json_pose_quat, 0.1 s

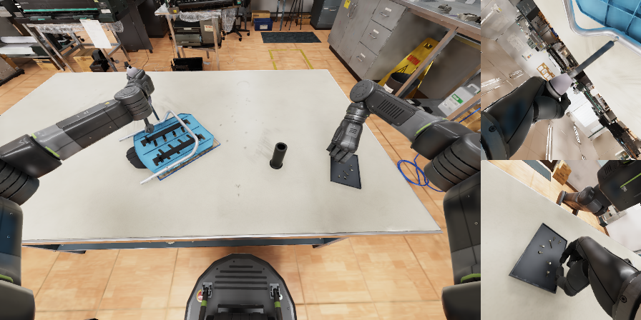R 515 -348 778, -1 6 -100, -93 38 3, 0, tips 18 36 106, 18 58 108, 7 44 74, -10 40 66, -21 39 59. L 724 413 939, 50 86 -9, -85 51 13, 0, tips 36 -62 104, 20 -35 72, 6 -34 71, -9 -29 67, -21 -28 66. Base. Camera 158 1 1252, 59 1 -81, 1 -100 0
{"right": {"position": [0.515, -0.348, 0.778], "rotation": [0.013, -0.557, 0.830, 0.028], "gripper": 0.000, "thumb": [0.018, 0.036, 0.106], "index": [0.018, 0.058, 0.108], "middle": [0.007, 0.044, 0.074], "ring": [-0.010, 0.040, 0.066], "little": [-0.021, 0.039, 0.059]}, "left": {"position": [0.724, 0.413, 0.939], "rotation": [0.561, -0.327, 0.663, 0.374], "gripper": 0.000, "thumb": [0.036, -0.062, 0.104], "index": [0.020, -0.035, 0.072], "middle": [0.006, -0.034, 0.071], "ring": [-0.009, -0.029, 0.067], "little": [-0.021, -0.028, 0.066]}, "base": [0.000, 0.000, 0.000]}

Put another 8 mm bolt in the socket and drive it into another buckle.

{"right": {"thumb": [0.018, 0.036, 0.107]}, "left": {"position": [0.723, 0.416, 0.938], "thumb": [0.034, -0.065, 0.102], "index": [0.021, -0.045, 0.055], "middle": [0.006, -0.045, 0.055], "ring": [-0.011, -0.043, 0.054], "little": [-0.021, -0.041, 0.046]}}
